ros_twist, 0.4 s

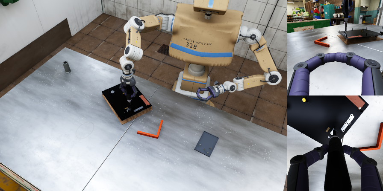R 510 -361 188, 5 2 -100, 17 99 2, 22, tips 0 -19 145, 0 20 146. L 340 36 106, 57 -82 -3, -82 -57 0, 0, tips 0 6 130, 0 -4 130. Base. Camera 1410 -16 1270, -64 -18 -75, -27 96 0

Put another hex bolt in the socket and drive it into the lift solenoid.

right_twist: {linear: {x: 0.000, y: -0.001, z: -0.010}, angular: {x: 0.00, y: 0.00, z: 0.00}}
right_gripper: {position: 0.007}
right_thumb: {thumb_x: 0.000, thumb_y: 0.000, thumb_z: 0.000}
right_index: {index_x: 0.000, index_y: 0.000, index_z: 0.000}
left_twist: {linear: {x: 0.000, y: 0.000, z: 0.000}, angular: {x: 0.00, y: 0.00, z: 0.00}}
left_gripper: {position: 0.000}
left_thumb: {thumb_x: 0.000, thumb_y: 0.000, thumb_z: 0.000}
left_index: {index_x: 0.000, index_y: 0.000, index_z: 0.000}
cmd_vel: {linear: {x: 0.000, y: 0.000}, angular: {z: 0.000}}
